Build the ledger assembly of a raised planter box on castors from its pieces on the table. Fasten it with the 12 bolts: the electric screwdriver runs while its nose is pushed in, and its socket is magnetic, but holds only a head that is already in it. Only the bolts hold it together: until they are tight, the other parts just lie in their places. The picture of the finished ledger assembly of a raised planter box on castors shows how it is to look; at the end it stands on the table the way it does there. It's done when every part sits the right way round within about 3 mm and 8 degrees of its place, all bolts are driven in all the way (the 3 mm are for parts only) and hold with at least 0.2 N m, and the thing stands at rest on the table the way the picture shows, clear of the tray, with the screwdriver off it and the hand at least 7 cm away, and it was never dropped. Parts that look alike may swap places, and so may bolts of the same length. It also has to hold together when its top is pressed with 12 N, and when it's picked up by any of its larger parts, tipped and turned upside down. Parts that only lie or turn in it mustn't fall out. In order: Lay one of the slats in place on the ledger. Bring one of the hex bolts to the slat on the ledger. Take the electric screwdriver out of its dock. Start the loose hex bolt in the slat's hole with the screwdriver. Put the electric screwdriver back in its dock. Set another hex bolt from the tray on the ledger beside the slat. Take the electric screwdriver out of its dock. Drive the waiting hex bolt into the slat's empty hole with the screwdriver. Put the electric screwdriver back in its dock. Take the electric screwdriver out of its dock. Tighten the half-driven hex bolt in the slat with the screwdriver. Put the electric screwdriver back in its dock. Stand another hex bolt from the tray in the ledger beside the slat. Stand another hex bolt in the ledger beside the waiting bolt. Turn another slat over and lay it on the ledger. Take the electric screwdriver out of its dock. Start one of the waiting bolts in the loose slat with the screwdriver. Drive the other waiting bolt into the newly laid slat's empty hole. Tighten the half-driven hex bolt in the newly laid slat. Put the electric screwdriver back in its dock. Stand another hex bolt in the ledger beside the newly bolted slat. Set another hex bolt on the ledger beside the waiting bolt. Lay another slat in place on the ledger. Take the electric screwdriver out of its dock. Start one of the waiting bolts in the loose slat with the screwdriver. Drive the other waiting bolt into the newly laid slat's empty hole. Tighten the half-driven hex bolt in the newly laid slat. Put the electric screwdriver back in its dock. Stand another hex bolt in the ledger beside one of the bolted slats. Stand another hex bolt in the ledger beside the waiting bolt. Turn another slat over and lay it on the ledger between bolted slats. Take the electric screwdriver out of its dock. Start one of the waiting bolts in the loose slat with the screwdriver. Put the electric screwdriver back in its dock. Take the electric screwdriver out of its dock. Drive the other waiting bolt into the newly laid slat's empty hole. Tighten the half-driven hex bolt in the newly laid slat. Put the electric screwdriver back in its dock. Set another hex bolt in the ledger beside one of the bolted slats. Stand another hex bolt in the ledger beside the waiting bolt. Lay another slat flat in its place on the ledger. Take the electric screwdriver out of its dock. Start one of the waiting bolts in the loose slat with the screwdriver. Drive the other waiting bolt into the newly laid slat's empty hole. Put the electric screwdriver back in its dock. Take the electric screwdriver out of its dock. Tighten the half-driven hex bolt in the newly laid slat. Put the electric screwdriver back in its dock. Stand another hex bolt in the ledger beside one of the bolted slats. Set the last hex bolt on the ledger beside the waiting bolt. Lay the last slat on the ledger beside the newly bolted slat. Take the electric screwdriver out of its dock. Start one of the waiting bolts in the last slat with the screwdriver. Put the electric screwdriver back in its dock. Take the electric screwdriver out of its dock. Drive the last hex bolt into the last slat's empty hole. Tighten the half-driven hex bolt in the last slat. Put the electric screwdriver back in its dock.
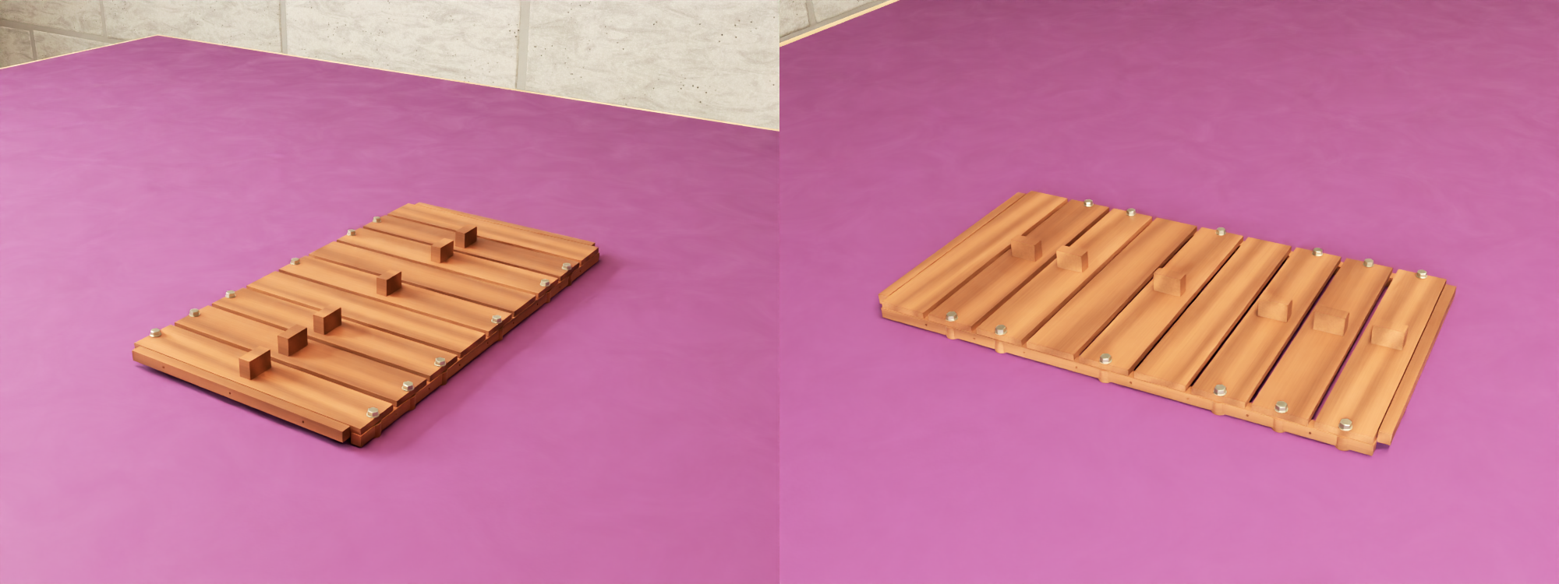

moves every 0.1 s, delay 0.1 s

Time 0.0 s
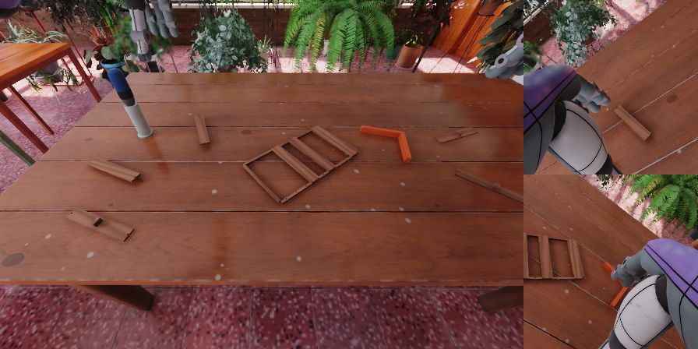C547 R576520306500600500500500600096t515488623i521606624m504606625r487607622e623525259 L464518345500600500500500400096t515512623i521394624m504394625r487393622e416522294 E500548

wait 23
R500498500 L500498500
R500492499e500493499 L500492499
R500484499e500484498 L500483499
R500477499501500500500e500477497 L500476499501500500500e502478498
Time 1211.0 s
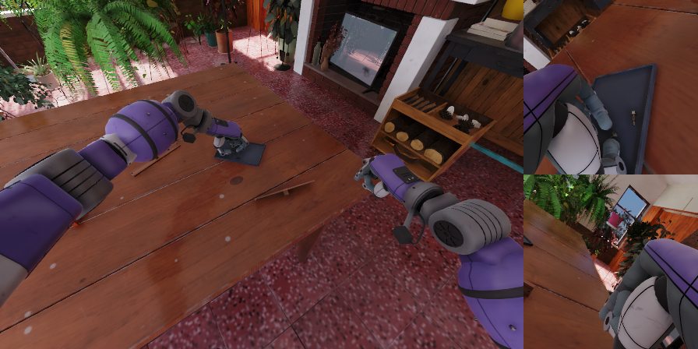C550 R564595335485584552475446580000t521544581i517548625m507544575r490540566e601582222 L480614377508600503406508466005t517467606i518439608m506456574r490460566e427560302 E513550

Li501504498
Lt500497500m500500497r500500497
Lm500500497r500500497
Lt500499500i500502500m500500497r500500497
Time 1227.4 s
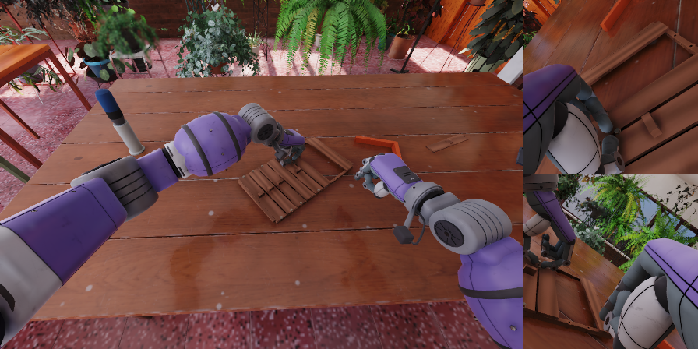C550 R564595335485584552475446580000t521544581i517548625m507544575r490540566e601581222 L525612364505600504421507438000t518463606i518442608m507457574r490459566e444565304 E513550

L504500502
L503499502
hold
L499500499
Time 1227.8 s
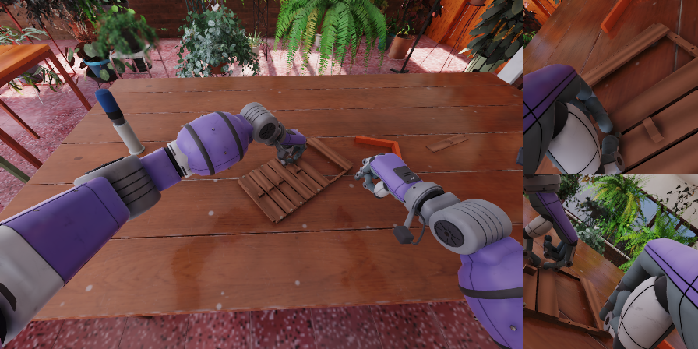C550 R564595335485584552475446580000t521544581i517548625m507544575r490540566e601581222 L526612365505600504421507439000t518463606i518442608m507457574r490459566e445565304 E513550

L498499499t500502500i500499500
L498495499
L499490500t500503500i500498500
L498488502
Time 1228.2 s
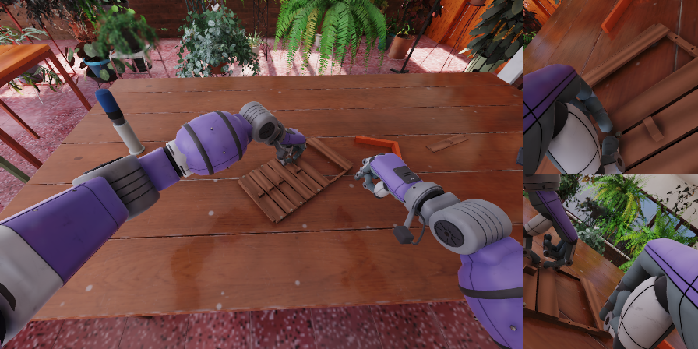C550 R564595335485584552475446580000t521544581i517548625m507544575r490540566e601581222 L526611365505600504421507438000t518464606i518442608m507457574r490459566e444565304 E513550

L497488504t500502500i500498500
L496489506
L496490506
L497494504
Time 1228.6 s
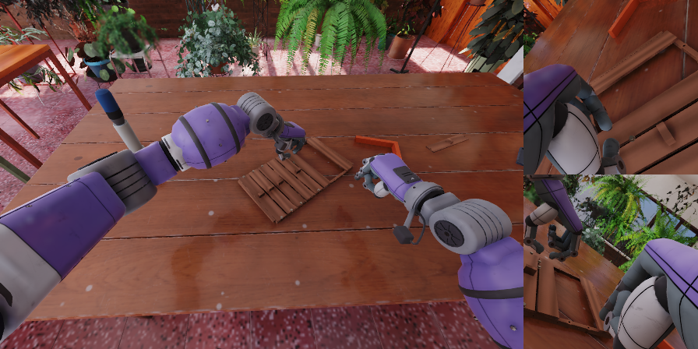C550 R564595335485584552475446580000t521544581i517548625m507544575r490540566e601581222 L525606366505600504421507438004t518467606i518439608m507457574r490459566e443563305 E513550

hold
hold
hold
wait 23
L500494500
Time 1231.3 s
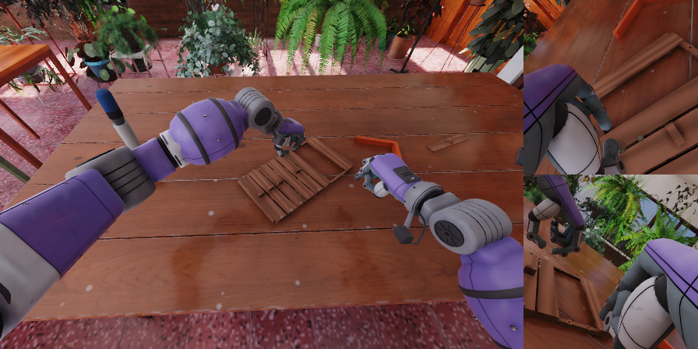C550 R564595335485584552475446580000t521544581i517548625m507544575r490540566e601581222 L524604367505600504421507438004t518467606i518439608m507457574r490459566e443562306 E513550

L500486501
L499480501
L499480501
L499486500500500501500
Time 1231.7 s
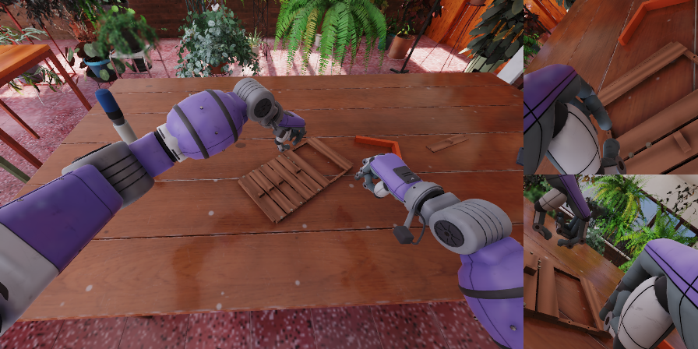C550 R564595335485584552475446580000t521544581i517548625m507544575r490540566e601581222 L524599367505600504421507438004t518467606i518439608m507457574r490459566e443560307 E513550

L500494500
hold
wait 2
Lt500501501i499499502
Lt500506507i499492509m499499508
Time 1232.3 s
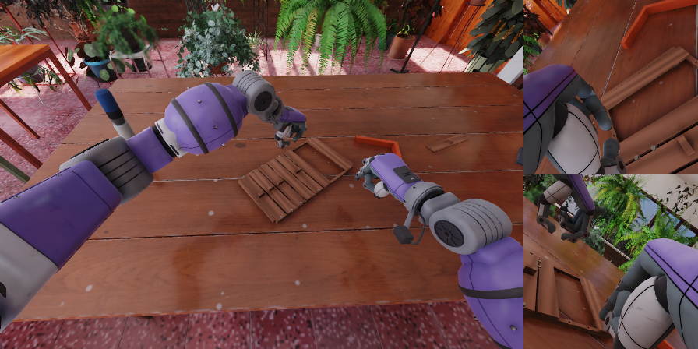C550 R564595335485584552475446580000t521544581i517548625m507544575r490540566e601581222 L524596368504600504421506438004t518467606i518439608m507457574r490459566e443559308 E513550

Lt500517516i500477517m498493528
Lt500533517i504464515m498467546
Lt498536509i505466506m500447540
Lt499526501i505483499m500451521
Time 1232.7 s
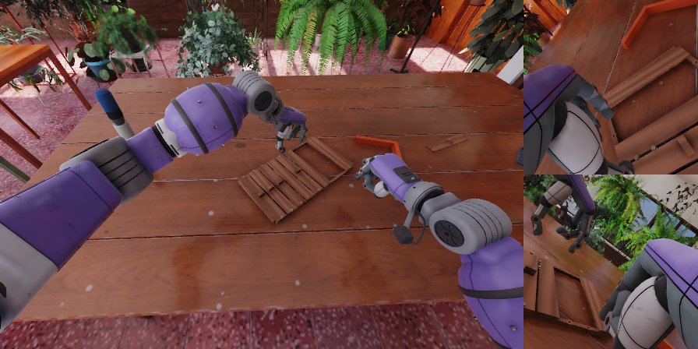C550 R564595335485584552475446580000t521544581i517548625m507544575r490540566e601581222 L524596368504600504421506438054t518492624i519407627m504439614r490459566e443559308 E513550

Lt498513498i503492498m502467505
Lt499506499m501484500
hold
hold
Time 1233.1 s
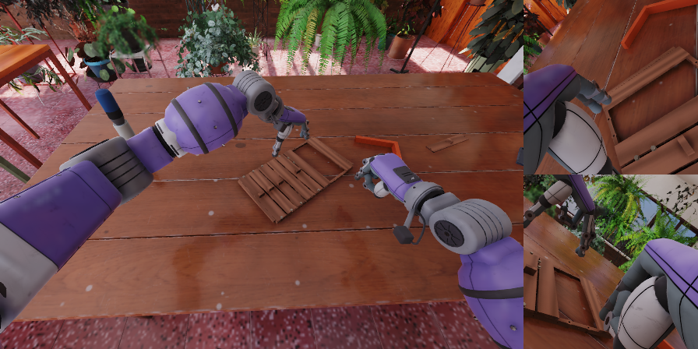C550 R564595335485584552475446580000t521544581i517548625m507544575r490540566e601581222 L524596368504600504421506438096t515512623i523394624m506395625r490459566e443559308 E513550

L500499500t500498501i500502501m501501500
L501493501500499500500
L501486503500498500500i500505501m500503500
L504486507501494499500t500494501i500505501m500505500
L506491511501490499500t500492501i500506500m500507500
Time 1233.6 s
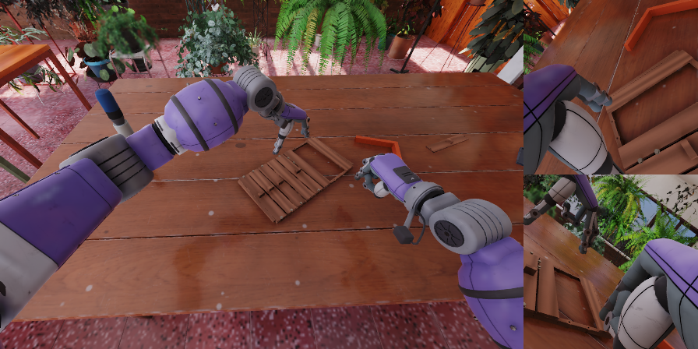C550 R564595335485584552475446580000t521544581i517548625m507544575r490540566e601581222 L524594368504600504422506438096t515511623i523396625m507395625r490459566e443557308 E513550

L508492514501488500500t500487501i501506499m500511500
L510492514502488500500m500512500
L509493514502488500500i500508499m500512500
L508494514502487500500t500496498i500510499m500512500
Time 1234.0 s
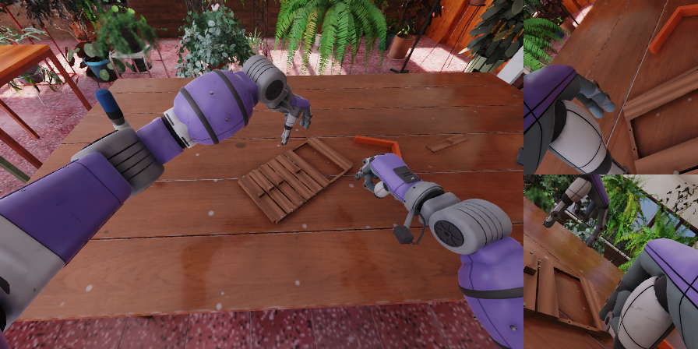C550 R564595335485584552475446580000t521544581i517548625m507544575r490540566e601581222 L527589373504600507433508426075t515497626i524407626m506407625r490459566e449556310 E513550

L508494514502487499500t500492499i500511500m500512500
L508494513502487499500t500490500i500512500m500512500
L507495512502485500500t500489500i500512500m500511500
L507498511503483500500t500489500i500507500m500505500e518494502
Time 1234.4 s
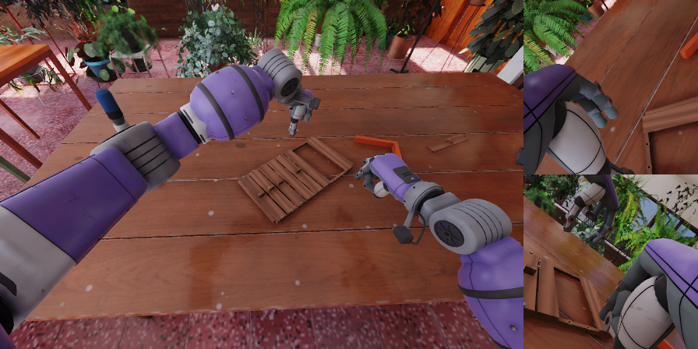C550 R564595335485584552475446580000t521544581i517548625m507544575r490540566e601582222 L530586380504599510449510415054t515490624i524420625m506422625r490459566e456554311 E513550

L506500509503482499500t500490500i500505500m500504500
L504500506503482499500t500498500m500503500
L501500501503482500500t501487497i499510498m500509497r500500498
L499500496503481500500t502475492i498515496m499514495r500500497
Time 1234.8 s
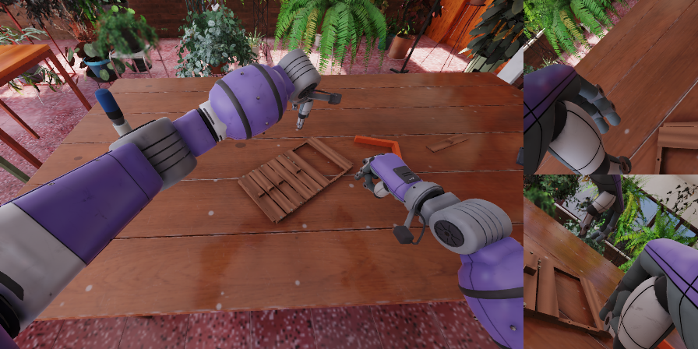C550 R564595335485584552475446580000t521544581i517548625m507544575r490540566e601581222 L533586384502599514473514405035t515479625i524429625m506429625r490459566e463552311 E513550

L497503491502481500500t502477493i499512497m499511496r500500497
L495506488502482500500t499509503i501493502m500493503r500500502
L493510485502482500500
L491514483502481499500
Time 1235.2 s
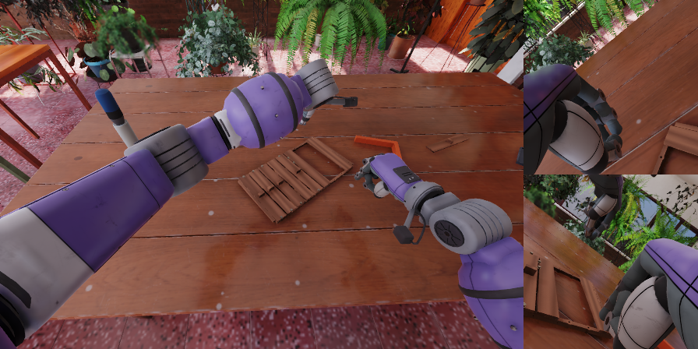C550 R564595335485584552475446580000t521544581i517548625m507544575r490540566e601581222 L531587381498598517500517402005t517459620i523440623m506440622r490460564e467554309 E513550

L491514483502482499500
L492514484502483500500t500502500
L494511487502486501500e506505496
L496508490501490500500
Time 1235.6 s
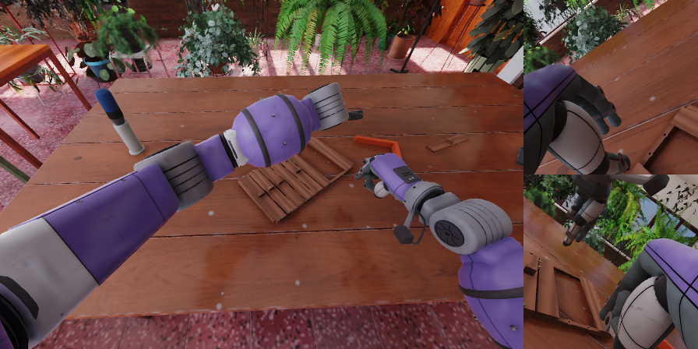C550 R564595335485584552475446580000t521544581i517548625m507544575r490540566e601581222 L527592374495598519526520406031t515476625i524430625m506430625r490459566e469560306 E513550

L497504494500494500500
hold
L500500500
hold
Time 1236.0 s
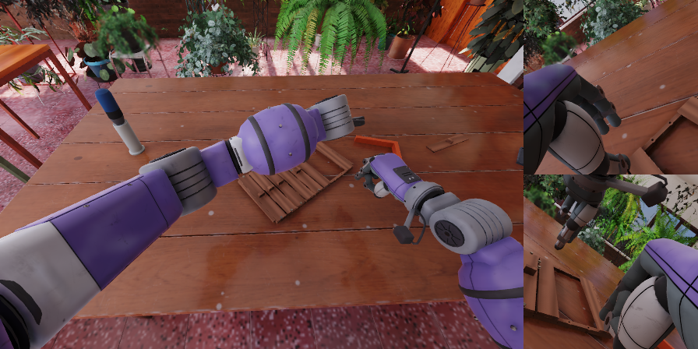C550 R564595335485584552475446580000t521544581i517548625m507544575r490540566e601581222 L526594371493598520535521409032t515477625i524430625m506430625r490459566e470561306 E513550

hold
hold
B501498499
B501495497
B502492496
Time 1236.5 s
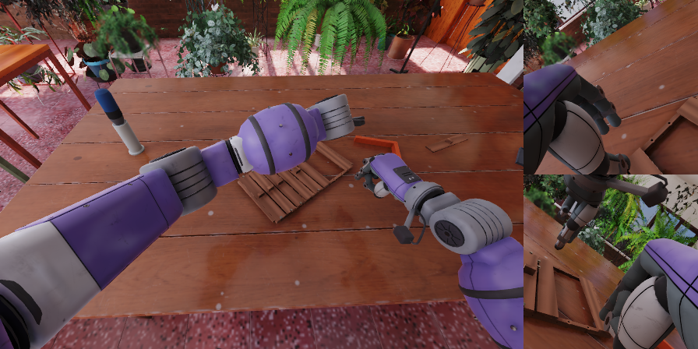C550 R564595335485584552475446580000t521544581i517548625m507544575r490540566e601581222 L526594371493598520535521409032t515477625i524430625m506430625r490459566e471561306 E513550

B503490495
B504488494
B505485492
B505483491
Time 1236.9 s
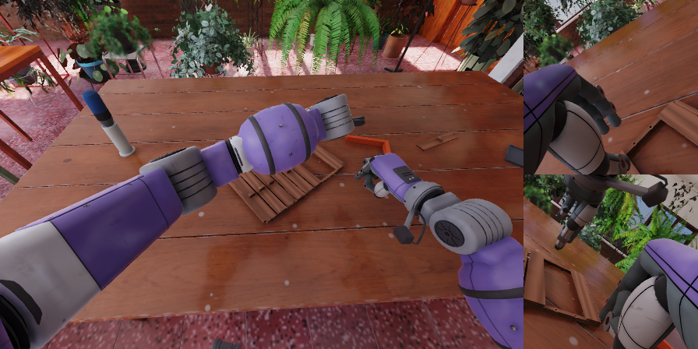C550 R564595335485584552475446580000t521544581i517548625m507544575r490540566e601581222 L526594371493598520535521409032t515477625i524430625m506430625r490459566e470561305 E513550

B505481489
B506479488
B507476487
B508474486
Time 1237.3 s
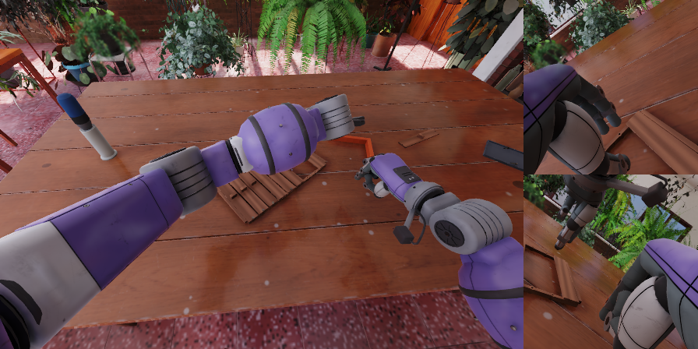C550 R564595335485584552475446580000t521544581i517548625m507544575r490540566e601581222 L526594371493598520535521409032t515477625i524430625m506430625r490459566e471561306 E513550

B508473486
B509470484
B509469484
B509468483
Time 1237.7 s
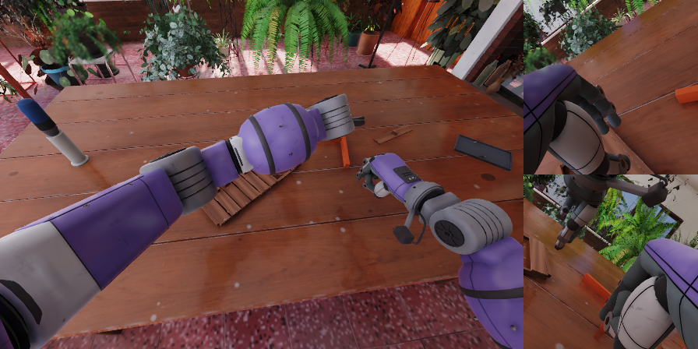C550 R564595335485584552475446580000t521544581i517548625m507544575r490540566e601581222 L526594371493598520535521409032t515477625i524430625m506430625r490459566e471561306 E513550

B509466482
B510464481
B511463480
B511462479
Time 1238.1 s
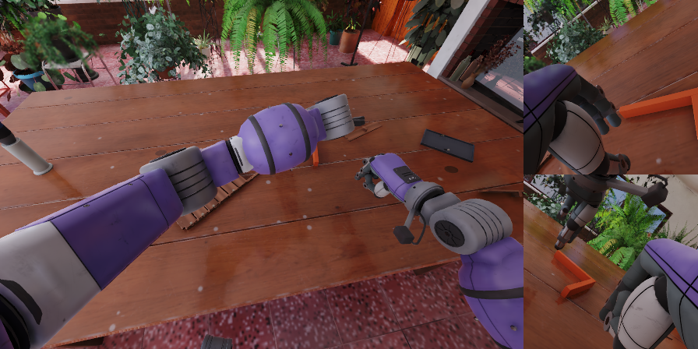C550 R564595335485584552475446580000t521544581i517548625m507544575r490540566e602581222 L526594371493598520535521409032t515477625i524430625m506430625r490459566e471561306 E513550

B511461479
B511460479
B511459478
B511460478
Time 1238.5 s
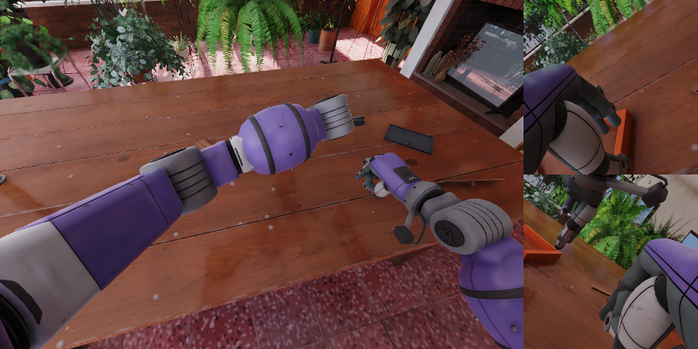C550 R564595335485584552475446580000t521544581i517548625m507544575r490540566e599581222 L526594371493598520535521409032t515477625i524430625m506430625r490459566e468561305 E513550

B512460478
B512459479
B512459479
B512459478
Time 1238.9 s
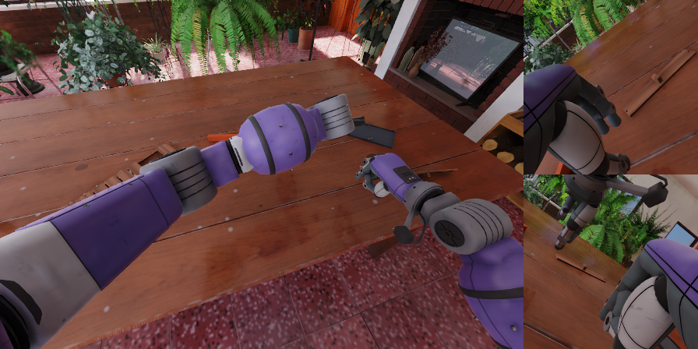C550 R564595335485584552475446580000t521544581i517548625m507544575r490540566e599581222 L526594371493598520535521409032t515477625i524430625m506430625r490459566e468561305 E513550

B511459478
B511460478
B511461479
B511462479
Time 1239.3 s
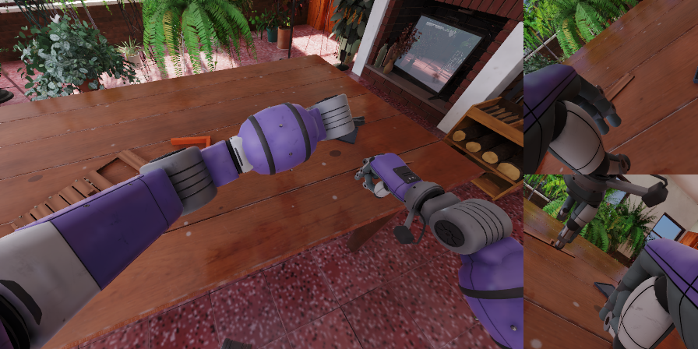C550 R564595335484584552475445580000t521544581i517548625m507544575r490540566e599581222 L526594371493598520535521409032t515477625i524430625m506430625r490459566e467561305 E513550

B511463480
B510463481
B510465482
B510466482
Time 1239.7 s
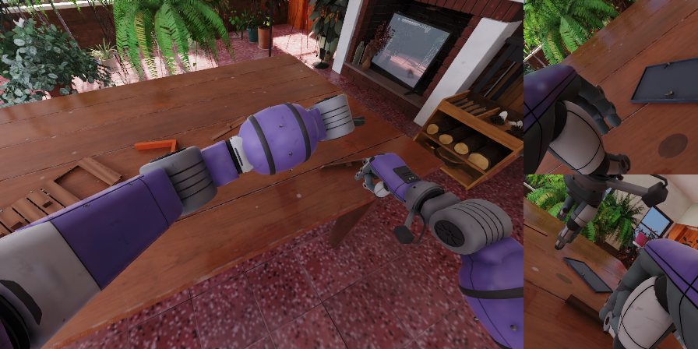C550 R564595335484584552475446580000t521544581i517548625m507544575r490540566e601581221 L526594371493598520535521409032t515477625i524430625m506430625r490459566e471561305 E513550

B509468483
B509469483
B508472484
B508473485
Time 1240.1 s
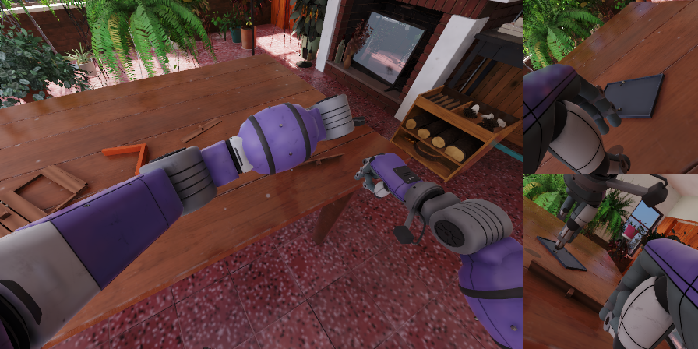C550 R564595335484584552475445580000t521544581i517548625m507544575r490540566e599581222 L526594371493598520535521409032t515477625i524430625m506430625r490459566e468561305 E513550

B507475487
B507477488
B506479489
B505481490
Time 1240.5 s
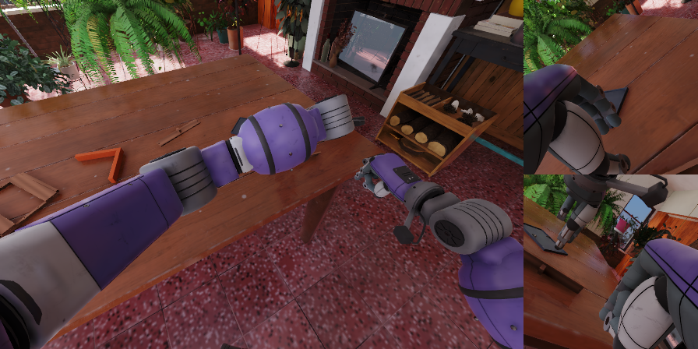C550 R564595335484584552475445580000t521544581i517548625m507544575r490540566e601581222 L526594371493598520535521409032t515477625i524430625m506430625r490459566e470561306 E513550

B505484491
B504486492
B503489494
B503491496
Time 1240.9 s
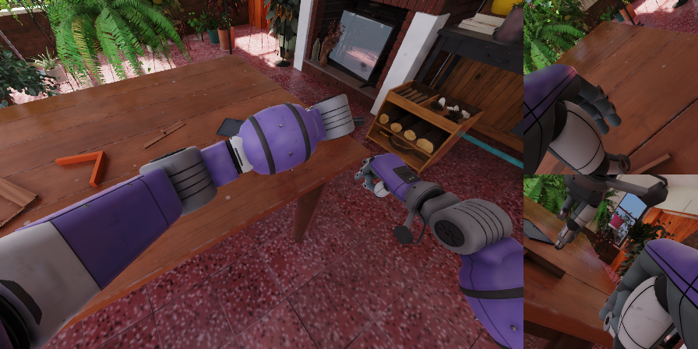C550 R564595335484584552475446580000t521544581i517548625m507544575r490540566e600581222 L526594371493598520535521409032t515477625i524430625m506430625r490459566e470561305 E513550

B502493497
B501496498
hold
hold
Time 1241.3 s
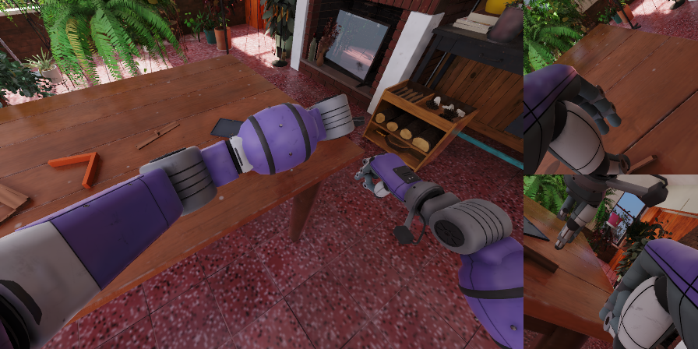C550 R564595335484584552475446580000t521544581i517548625m507544575r490540566e601581222 L526594371493598520535521409032t515477625i524430625m506430625r490459566e470561306 E513550

hold
hold
hold
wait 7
R501493499
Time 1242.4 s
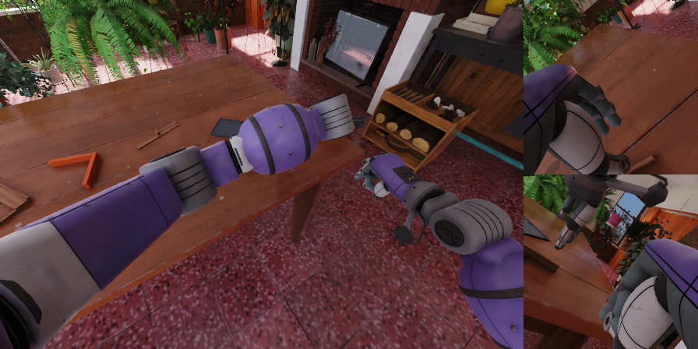C550 R564595335485584552475446580000t521544581i517548625m507544575r490540566e601581222 L526594371493598520535521409032t515477625i524430625m506430625r490459566e471561306 E513550

R501484498499499499500
R504481494494497497500 L500496500
R507484489489495495500 L501492500
R509488484485493494500 L504499501
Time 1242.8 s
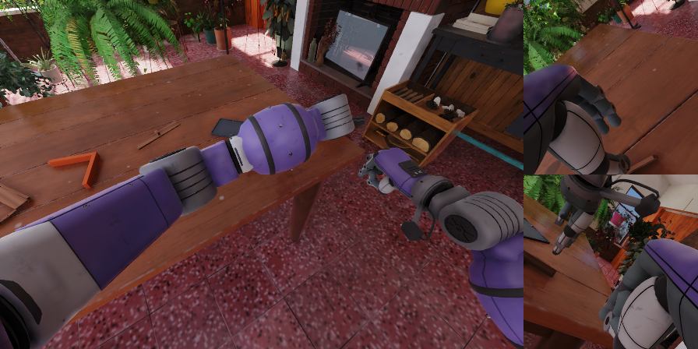C550 R565590334485586549473449582000t521544581i517548625m507544575r490540566e605578223 L526594371493598520535521409032t515477625i524430625m506430625r490459566e471561306 E513550

R509490482484492493500 L508512501
R509489481483492493500 L508519502
R509489481483492493500 L506517502
R509489482484492493500 L504510501
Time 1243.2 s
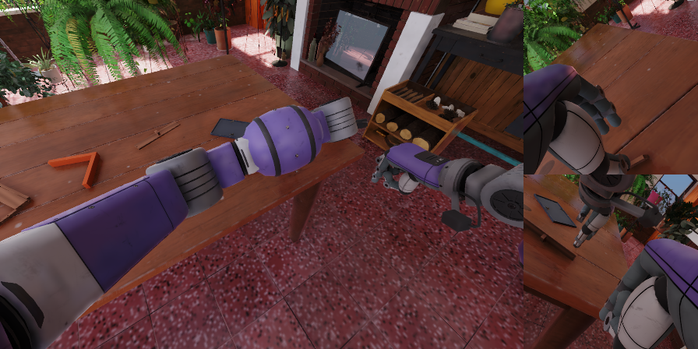C550 R568586327490595531462468587000t521544581i517548625m507544575r490540566e614566227 L528596371493598520535521409032t515477625i524430625m506430625r490459566e473561305 E513550

R508491483485492494500 L502504500
R506493486487493495500
R504494489490495496500
R502496494494497497500
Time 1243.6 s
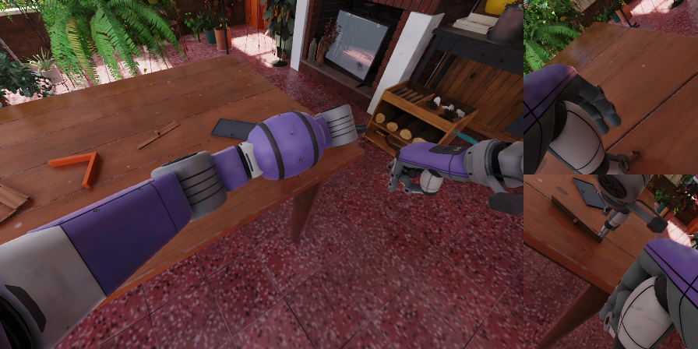C550 R572582318498600505449494586000t521544581i517548625m507544575r490540566e617558232 L530600372493598520535521409032t515477625i524430625m506430625r490459566e475562304 E513550

R501498498497499499500
hold
hold
hold
